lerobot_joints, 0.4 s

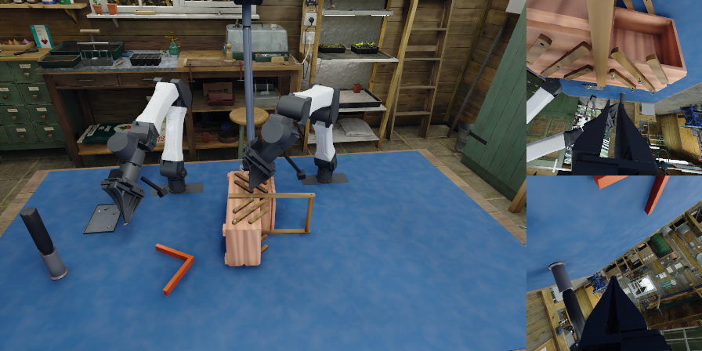R joints -21 -25 137 10 86 18, 390 -396 140, 81 -23 -53, 43 85 30, 1. L joints 39 25 57 68 55 -50, 371 -41 218, -5 -69 -72, 99 -12 5, 15. Camera 1113 -134 744, -82 14 -55, 15 99 2
{"right_j1.pos": -20.8, "right_j2.pos": -24.5, "right_j3.pos": 137.3, "right_j4.pos": 9.5, "right_j5.pos": 85.6, "right_j6.pos": 18.2, "right_grip.pos": 2, "left_j1.pos": 39.0, "left_j2.pos": 25.1, "left_j3.pos": 57.5, "left_j4.pos": 68.3, "left_j5.pos": 55.3, "left_j6.pos": -49.7, "left_grip.pos": 20}

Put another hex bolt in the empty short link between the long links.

{"right_j1.pos": -15.0, "right_j2.pos": -28.8, "right_j3.pos": 136.4, "right_j4.pos": 1.8, "right_j5.pos": 73.0, "right_j6.pos": 8.7, "right_grip.pos": 0, "left_j1.pos": 35.9, "left_j2.pos": 24.3, "left_j3.pos": 52.8, "left_j4.pos": 68.1, "left_j5.pos": 44.7, "left_j6.pos": -58.1, "left_grip.pos": 20}
